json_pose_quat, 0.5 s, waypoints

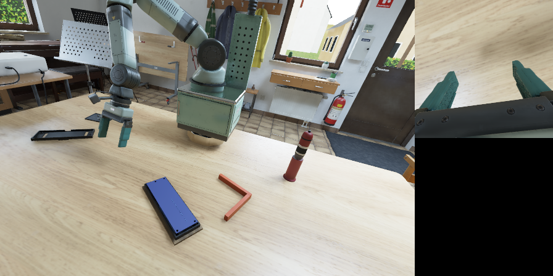R 358 -240 83, 37 -5 -93, -13 -99 0, 94. Camera 804 250 458, -84 -25 -49, -35 93 12
{"arm": {"position": [0.358, -0.240, 0.083], "rotation": [0.014, 0.980, -0.064, 0.188], "gripper": 0.094}}

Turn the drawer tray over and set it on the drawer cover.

{"arm": {"position": [0.299, -0.406, 0.056], "rotation": [0.103, 0.895, -0.341, 0.267]}}
